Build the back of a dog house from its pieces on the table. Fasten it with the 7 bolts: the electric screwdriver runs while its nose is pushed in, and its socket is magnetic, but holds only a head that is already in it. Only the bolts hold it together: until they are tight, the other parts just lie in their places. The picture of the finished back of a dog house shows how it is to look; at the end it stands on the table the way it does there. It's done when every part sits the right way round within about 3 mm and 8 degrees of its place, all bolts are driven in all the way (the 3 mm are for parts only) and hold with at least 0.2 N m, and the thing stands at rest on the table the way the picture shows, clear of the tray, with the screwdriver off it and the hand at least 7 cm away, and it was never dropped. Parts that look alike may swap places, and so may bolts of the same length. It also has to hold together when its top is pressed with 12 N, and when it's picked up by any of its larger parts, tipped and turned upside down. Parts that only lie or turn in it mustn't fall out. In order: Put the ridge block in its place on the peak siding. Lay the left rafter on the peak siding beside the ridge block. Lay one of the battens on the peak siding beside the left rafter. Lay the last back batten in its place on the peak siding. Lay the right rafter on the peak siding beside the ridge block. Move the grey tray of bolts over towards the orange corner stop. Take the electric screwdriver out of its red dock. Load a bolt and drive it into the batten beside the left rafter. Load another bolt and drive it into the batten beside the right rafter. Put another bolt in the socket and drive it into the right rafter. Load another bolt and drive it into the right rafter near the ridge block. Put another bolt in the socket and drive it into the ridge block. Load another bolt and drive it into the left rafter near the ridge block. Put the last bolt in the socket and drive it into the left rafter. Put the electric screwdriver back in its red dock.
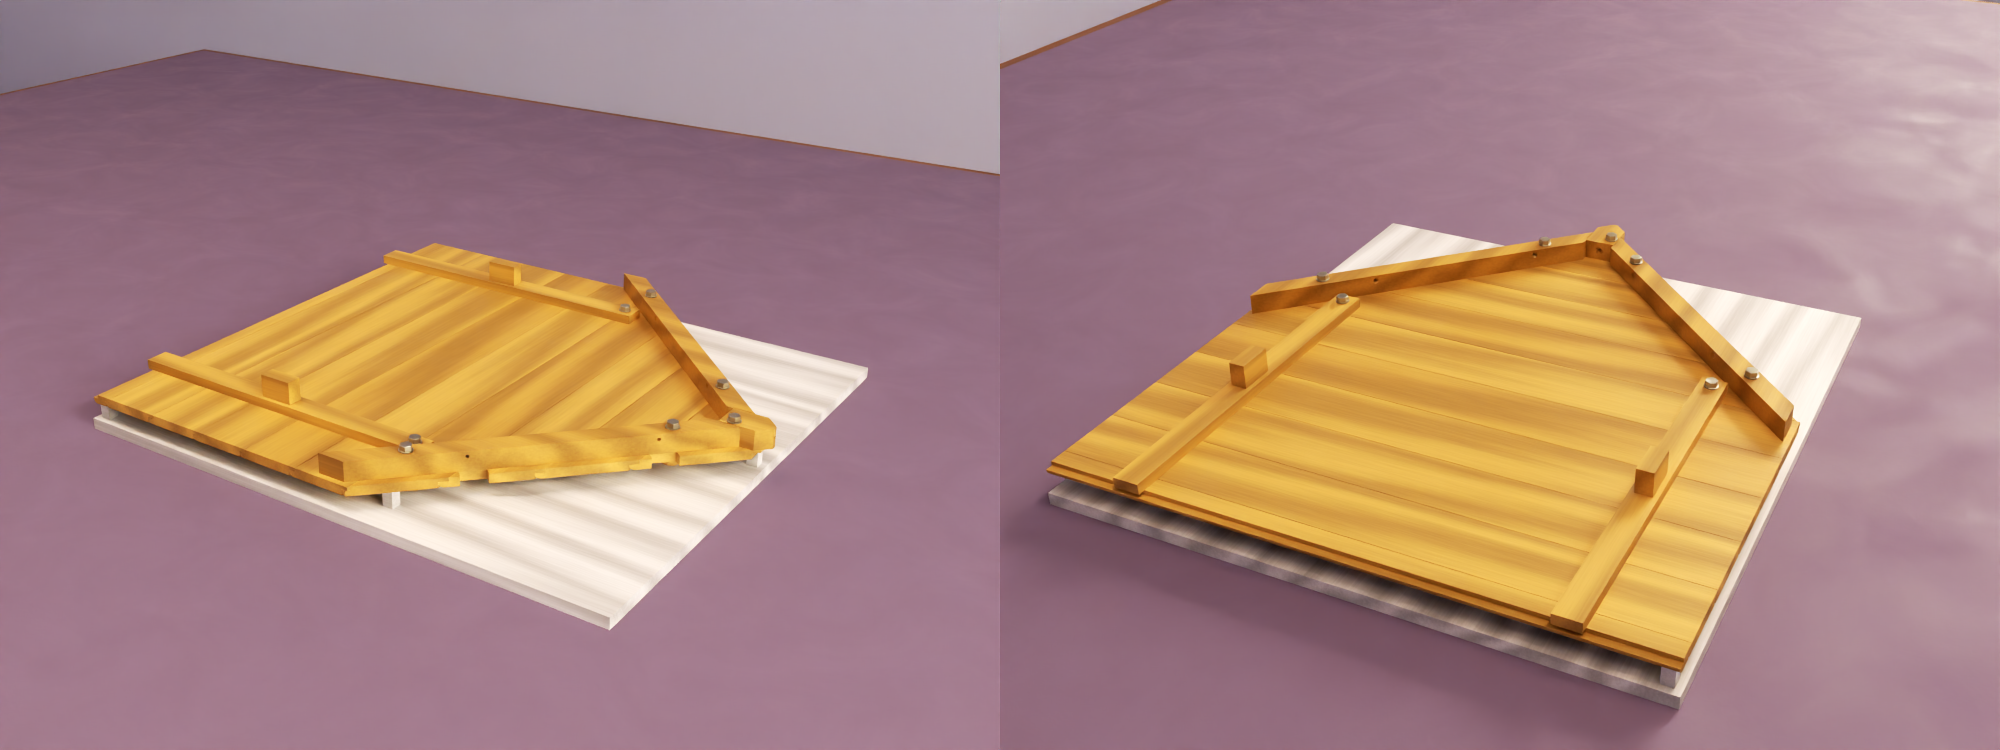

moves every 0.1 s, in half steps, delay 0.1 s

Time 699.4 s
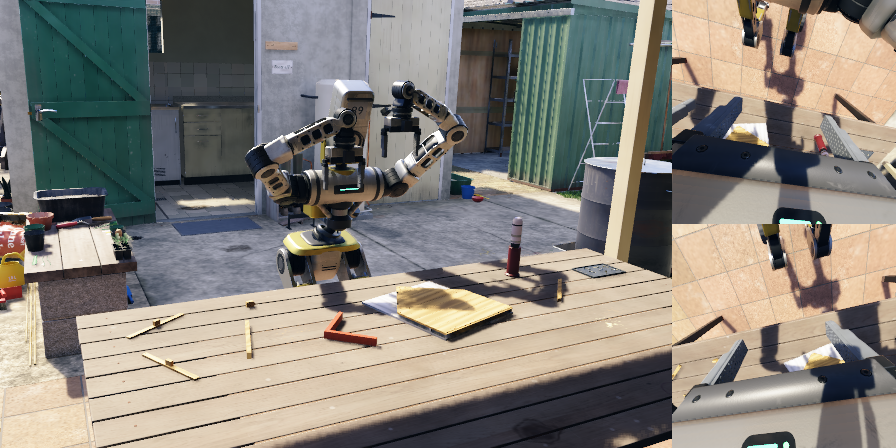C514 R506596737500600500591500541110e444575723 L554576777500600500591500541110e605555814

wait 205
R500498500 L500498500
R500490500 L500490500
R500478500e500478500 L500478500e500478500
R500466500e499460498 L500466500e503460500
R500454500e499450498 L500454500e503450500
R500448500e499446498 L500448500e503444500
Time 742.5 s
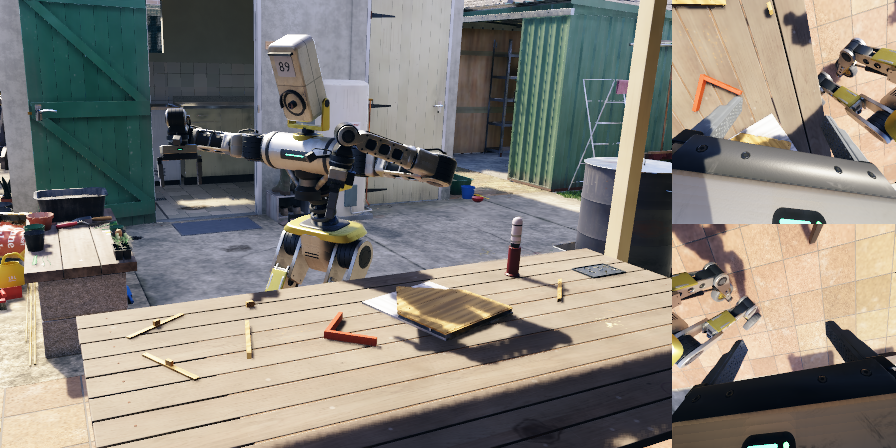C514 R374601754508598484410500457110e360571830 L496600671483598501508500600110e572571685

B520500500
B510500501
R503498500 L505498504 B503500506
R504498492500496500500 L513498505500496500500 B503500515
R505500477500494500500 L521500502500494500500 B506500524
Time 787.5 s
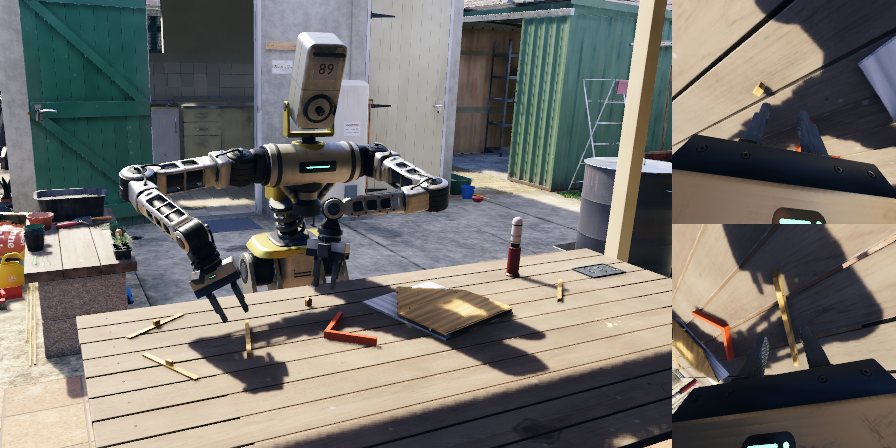C514 R442647598545589501411544487045e371579649 L494649656494599486595502470038e567587679

L508496484548456495503
L506502481548456498500
L507506478548456503500
L505510479547456508500
L502514479547456511500
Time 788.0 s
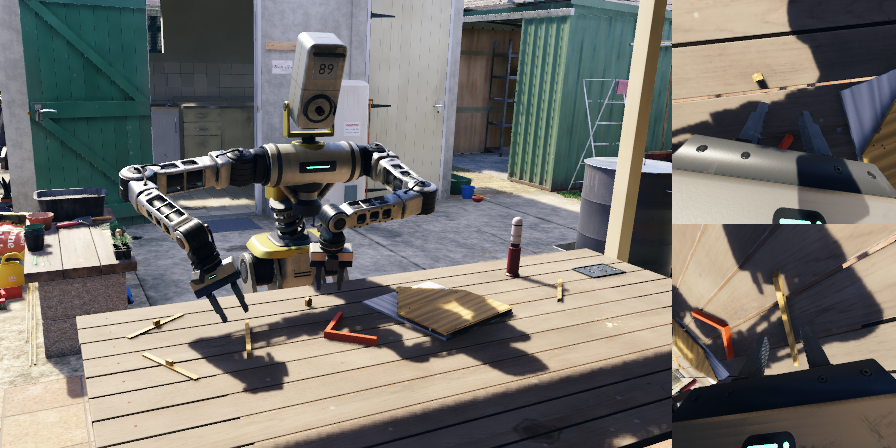C514 R442647598545589501411544487045e371579649 L496648651494595531599502514044e558590675

L499518481545456515500
L496520483542456517500
L497522485537460518500
L498520487532466517500
L499514488522476514500
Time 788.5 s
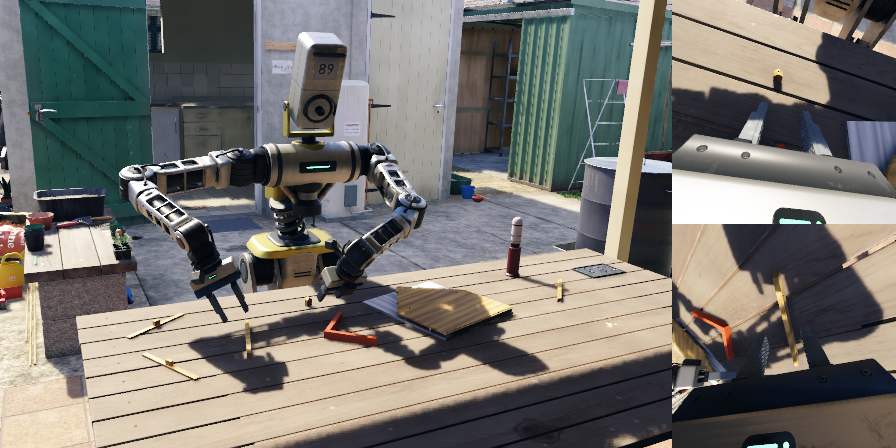C514 R442647598545589501411544487045e371579649 L496653646462572559585501553044e550600676

L500508493513486508500
L500504497505494504500
hold
hold
hold
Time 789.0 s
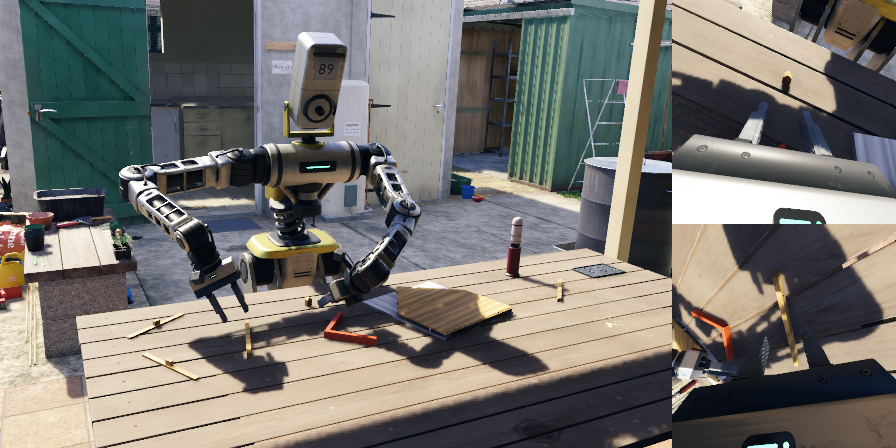C514 R442647598545589501411544487045e371579650 L496655644450561561577501563044e547603676

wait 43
L498500501500500500503
L495502506
L488506514500500500494
L476508529
L465512544
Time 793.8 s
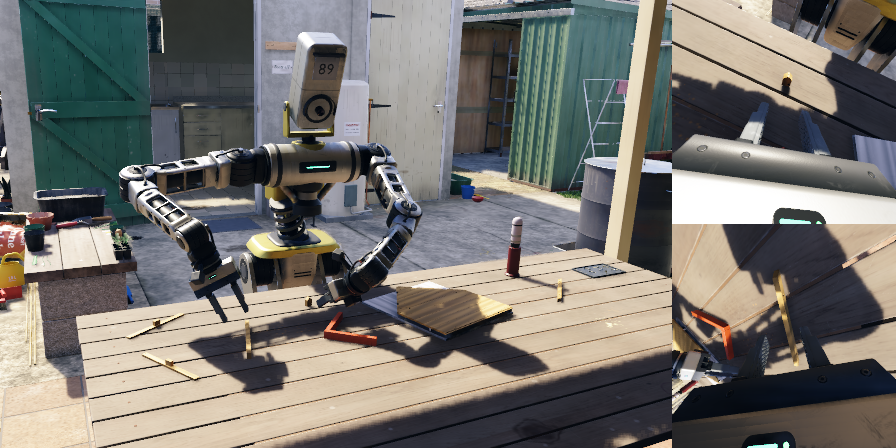C514 R442647598545589501411544487045e371579649 L494656645450561561577501563038e548604677

L461518549
L462520547502502499500
L469520536
L480516524500500500503
L488512514
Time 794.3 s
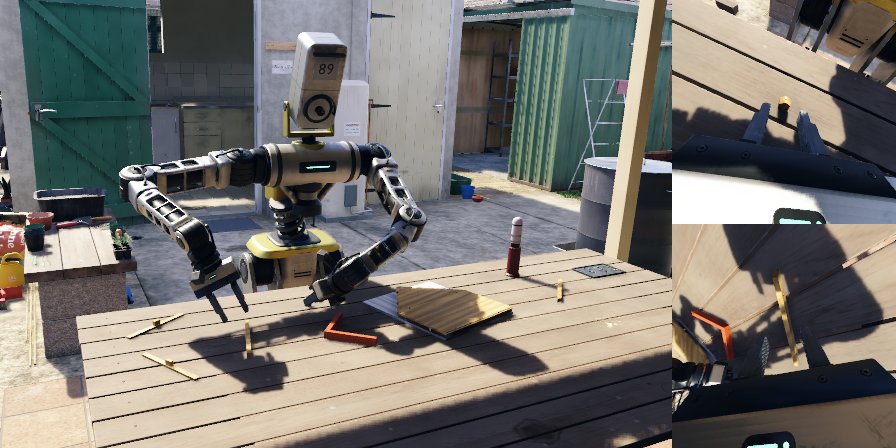C514 R442647598545589501411544487045e371579649 L485660657451561562578500563038e552610681

L493508507500500500495
hold
L500502500
L500500500500500500464
L500500500
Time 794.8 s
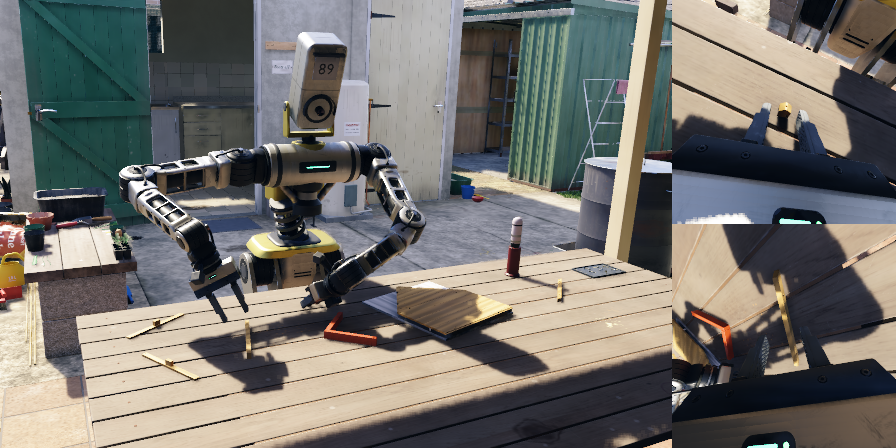C514 R442647598545589501411544487045e371579649 L483662659451561562578500563036e552611682

hold
hold
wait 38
L500496500
L500490500
L501482502496500498500
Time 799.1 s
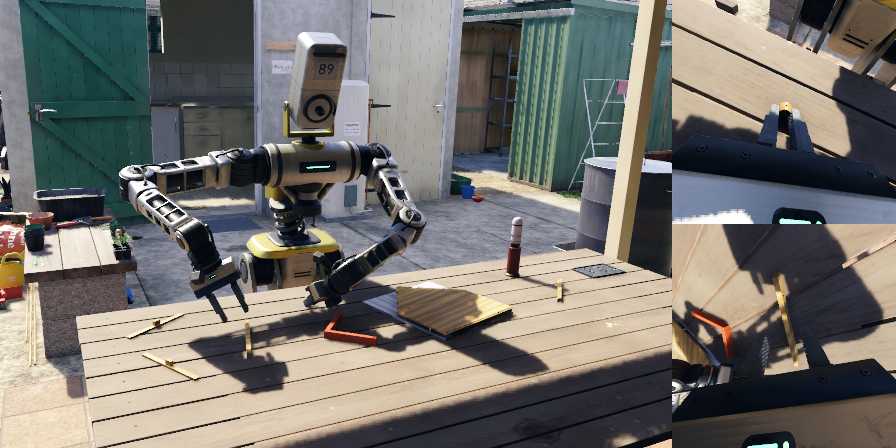C514 R442647598545589501411544487045e371579649 L483662659451561562578500563015e552611682

L504474502490502493500
L510468500480504485500
L517466500469506478500
L524470500460508472500
L528474502454510466500
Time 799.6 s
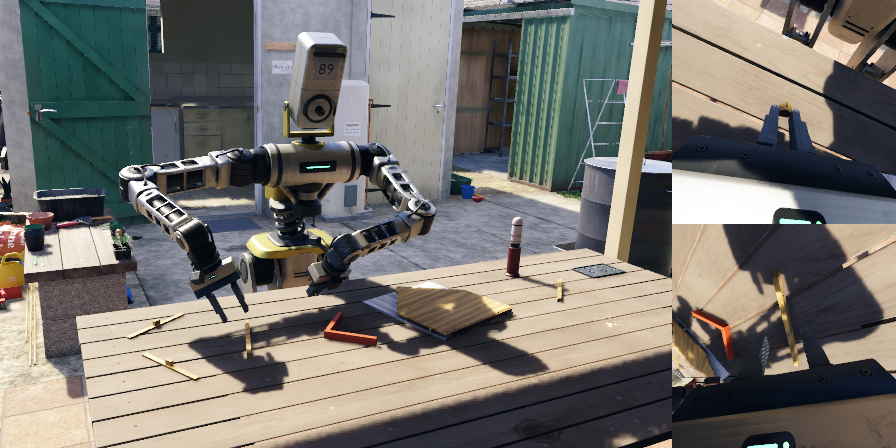C514 R442647598545589501411544487045e371579649 L486654660463578549580501560015e559604681

L530480504450510464500
L530484504446510465500
L531494505446510465500
L532504504447510467500
L531514502445510468500
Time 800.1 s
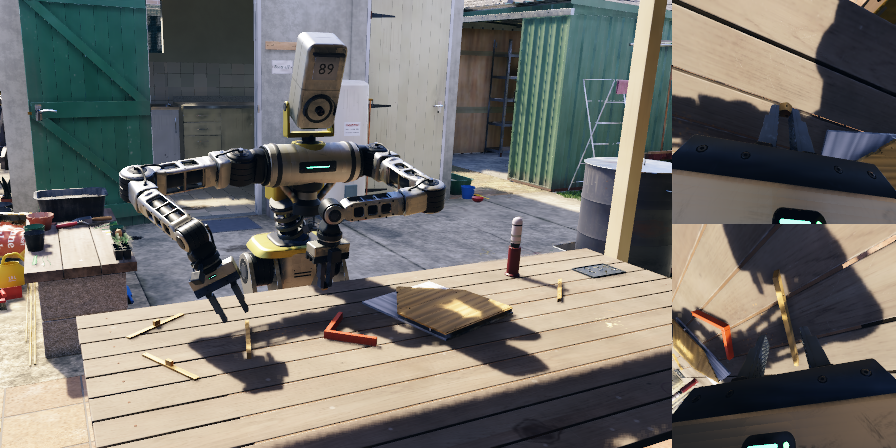C514 R442647598545589501411544487045e371579649 L494650661497600505586500552015e565588678

L530520501444510469500
L524526500446510472500
L522532499450510474500
L518532497458508478500
L510528497467504484500
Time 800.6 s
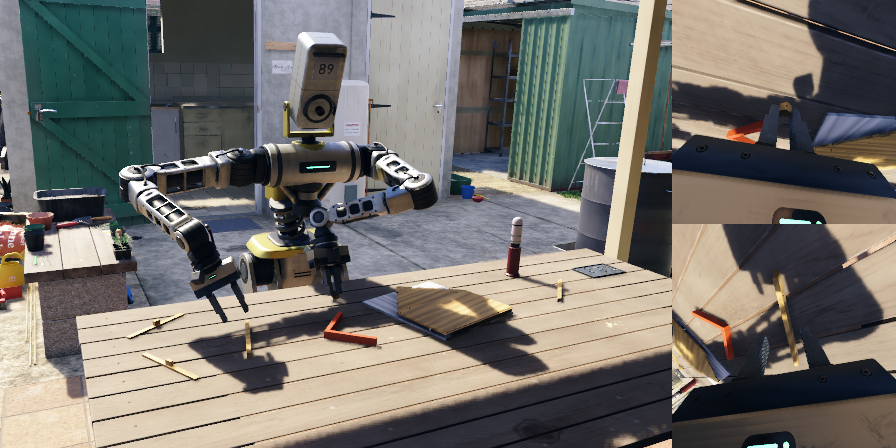C514 R442647598545589501411544487045e371579649 L502658661521587456590500543015e558584674

L506522498481502491500
L503518498492502496500
L502512499
L501506502
L500504503500500500500
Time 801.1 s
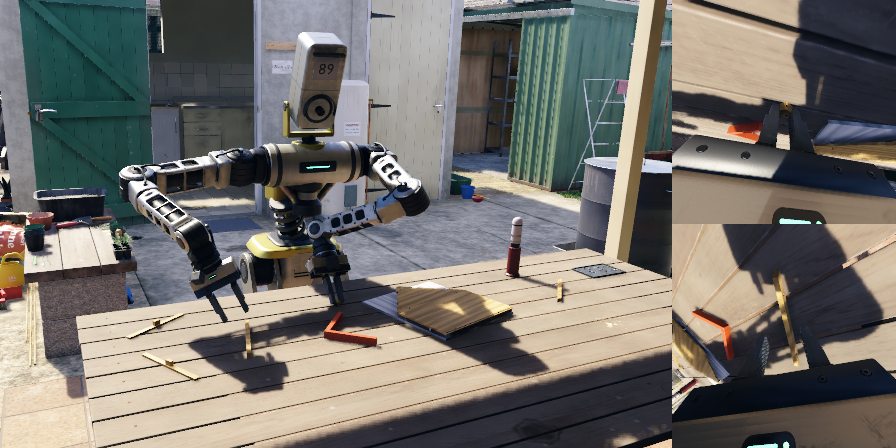C514 R442647598545589501411544487045e371579649 L503662661525579444591500541015e552588673

hold
hold
hold
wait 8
L498502501501500502517
hold
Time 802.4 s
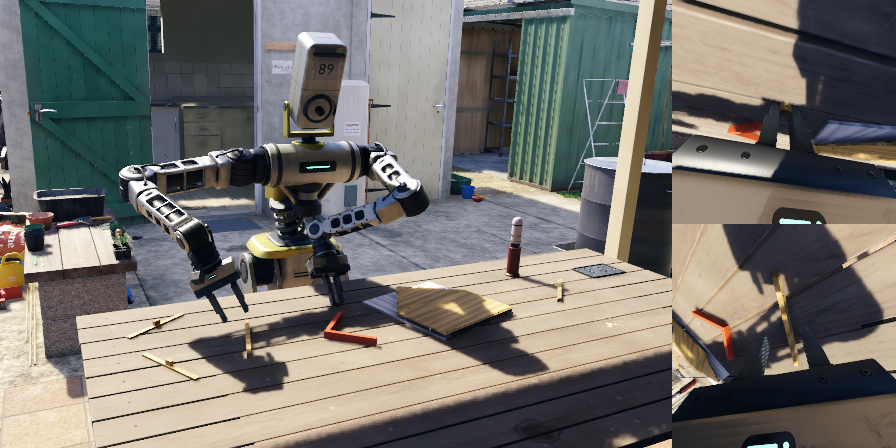C514 R442647598545589501411544487045e371579649 L503663661525579444591500541020e552589673

hold
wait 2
L500496503
L500490507
L498480511506500501500
L496472512513500505504
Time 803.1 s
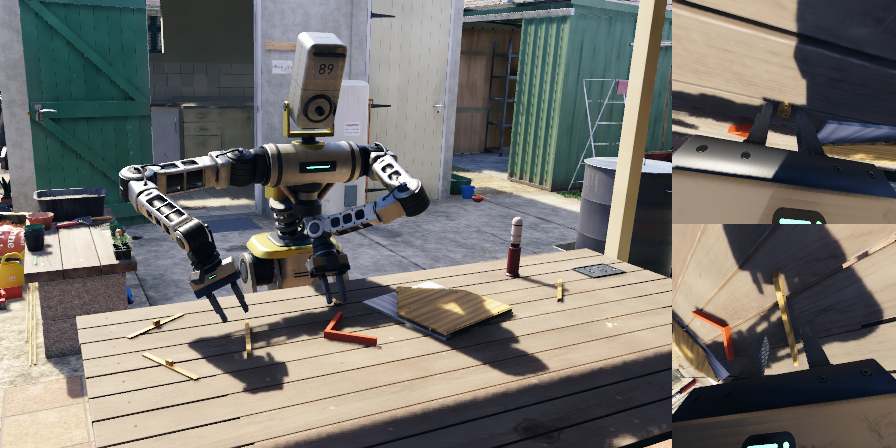C514 R442647598545589501411544487045e371579649 L503662661525579444591500541032e552588673

L497472507528500512500e545478512
L500474500543500519505
L503478490553500523500
L504480482560500526500
L504488482564500528500
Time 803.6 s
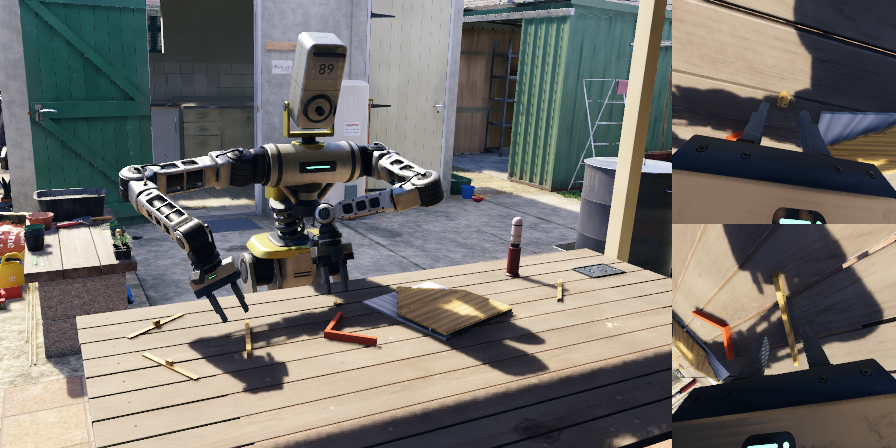C514 R442647598545589501411544487045e371579650 L502655662513595472591499541041e564582677

L504496485562500529503
L504504488558500527500
L506508491551500523500
L505506497536500516500
L502504499523500511500
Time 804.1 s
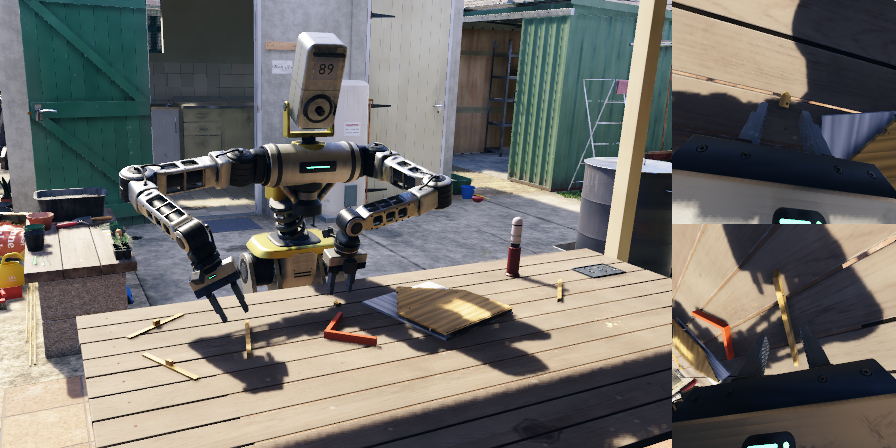C514 R442647598545589501411544487045e371579650 L504654658488595527591500542044e570587681

hold
hold
L500502500500500500500
hold
hold
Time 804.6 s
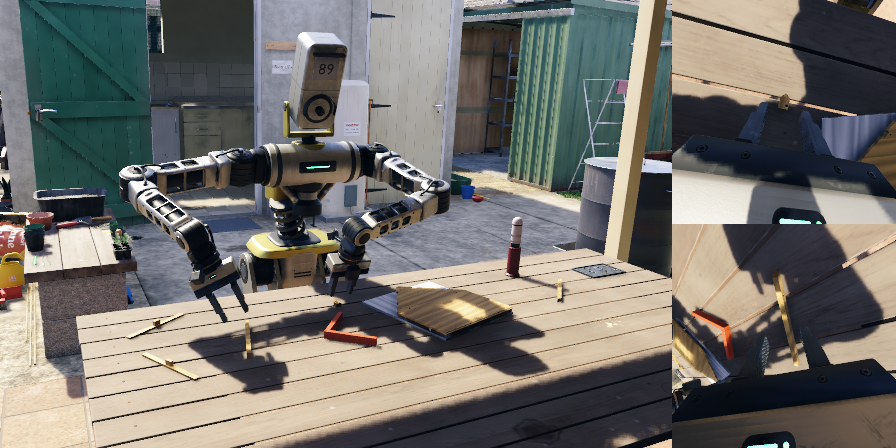C514 R442647598545589501411544487045e371579650 L504654658483591537591500542044e569589681

hold
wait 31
L501500502500500500497
L500504503
L499512506500500500494
L497520510
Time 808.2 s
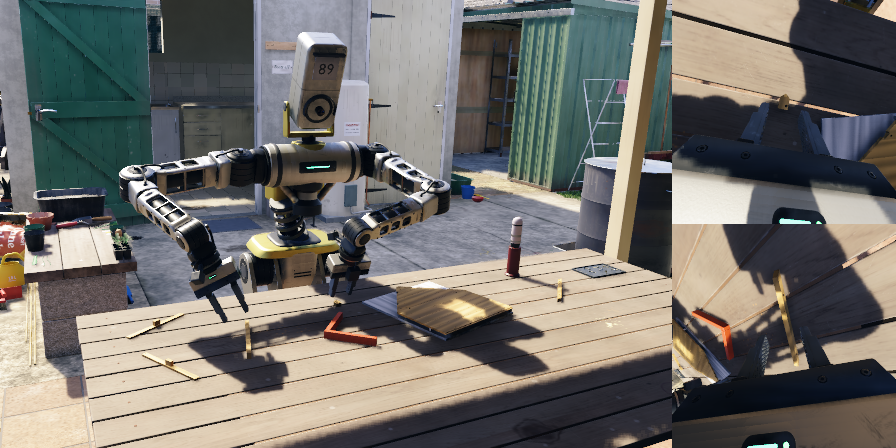C514 R442647598545589501411544487045e371579649 L504655658483591537591500542037e569590681

L494526512500502500500
L494528512
L495526511
L496520508
L497512507500500500503
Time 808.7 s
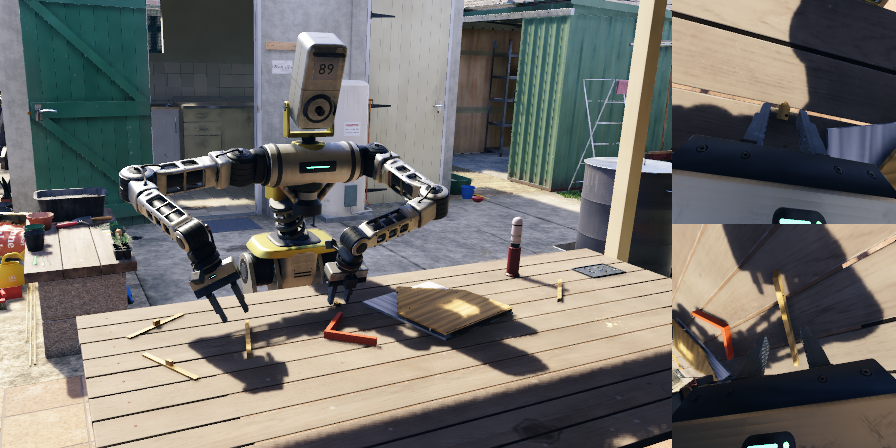C514 R442647598545589501411544487045e371579649 L503662661483591537591500541037e569593682

hold
L500500500500500500497
L500500500500500500460
hold
hold
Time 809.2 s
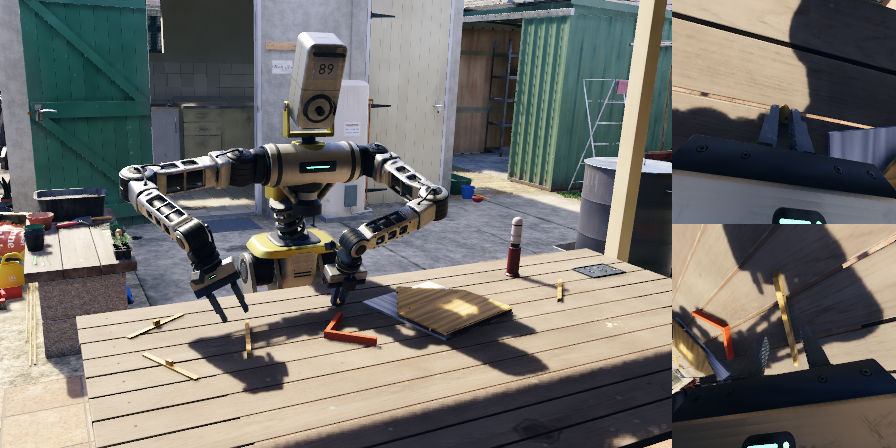C514 R442647598545589501411544487045e371579649 L502663662483591537591500541015e568594682

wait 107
L500496500
L503492500
L507480503500498500500
L512468506
L522456514500496500500
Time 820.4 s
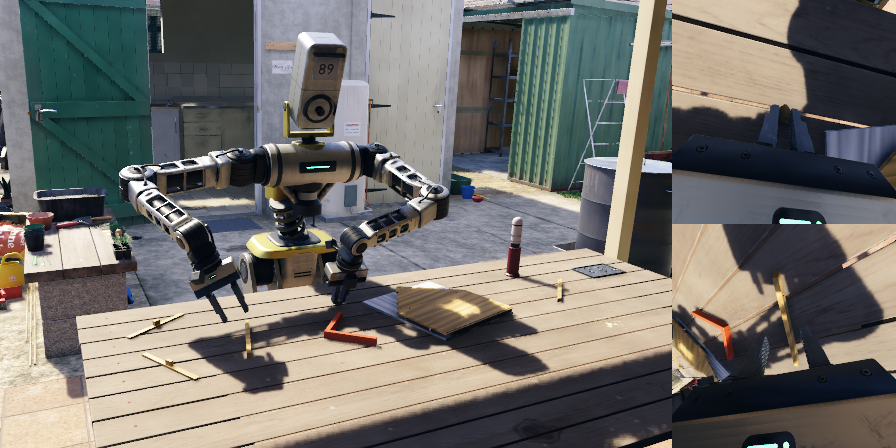C514 R442647598545589501411544487045e371579649 L503661662483591537591500542015e570593682

L536448519502492499500
L548446527502490499500
L560452533500490500500
L568460537500490500500
L573468541502488499500
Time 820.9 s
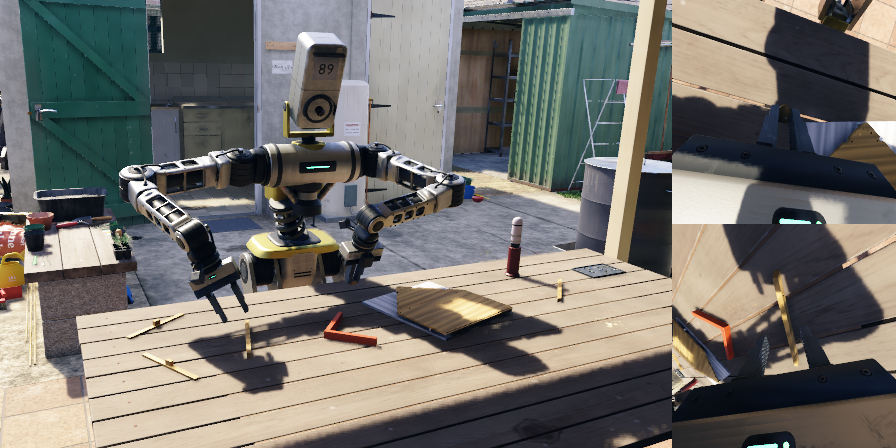C514 R442647598545589501411545487045e371579649 L514647668480592535588500548015e583585691

L576480542502488499500
L577490539501490502500
L575500540501490502500
L571510545502488499500
L564522543502488499500
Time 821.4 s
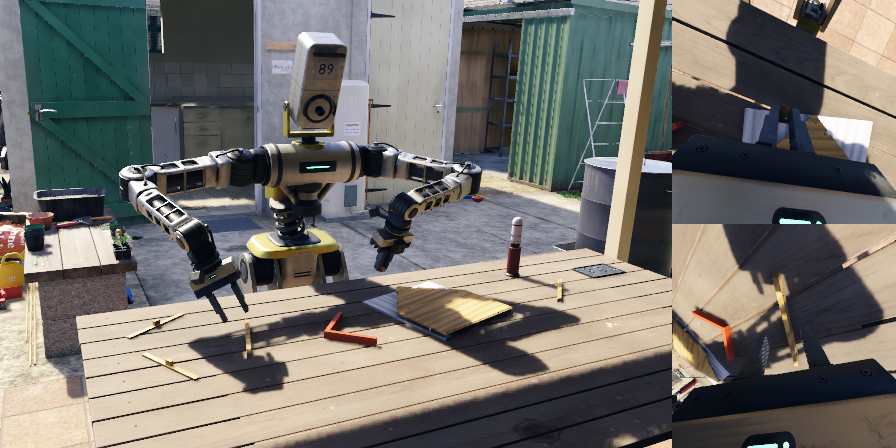C514 R442647598545589501411545487045e371579650 L535642680476591533582501557015e598582713

L556530531500490500500
L539536521500492500500
L524540513
L511534505500498497500e500504503
L503522500
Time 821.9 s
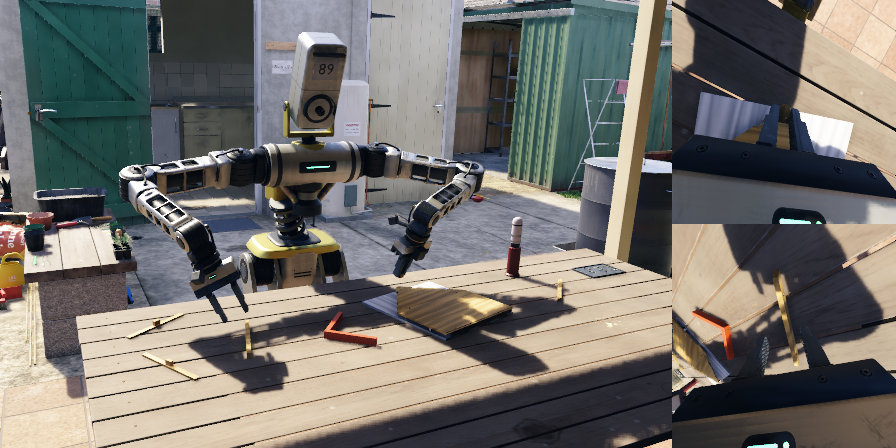C514 R442647598545589501411544487045e371579650 L548651688473591531577501564015e603584728

L499510498
hold
L500500500
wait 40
L500502500
L502506499
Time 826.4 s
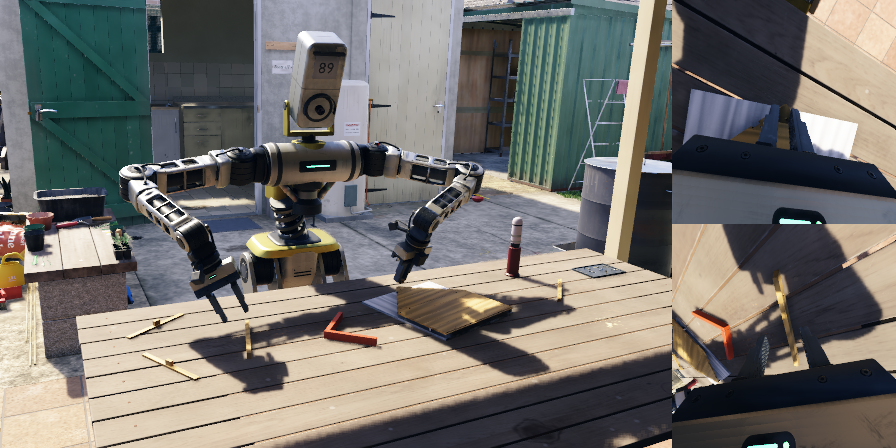C514 R442647598545589501411544487045e371579649 L548654688474591531576500565015e602584727

L502510496
L504512495
L502514496
L503512498498500501500
L502508499
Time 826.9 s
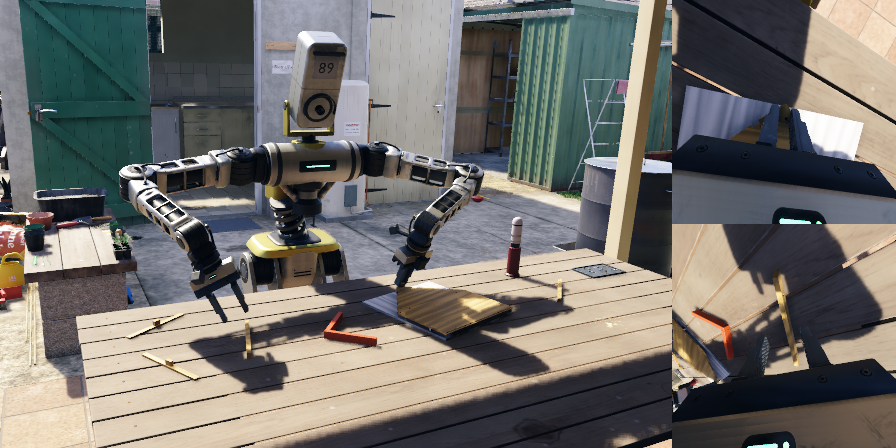C514 R442647598545589501411544487045e371579649 L549657687474591531576500564015e602585727

L500504500
L500504500
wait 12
L500502500
L498500501
hold
L497500502
L497500502
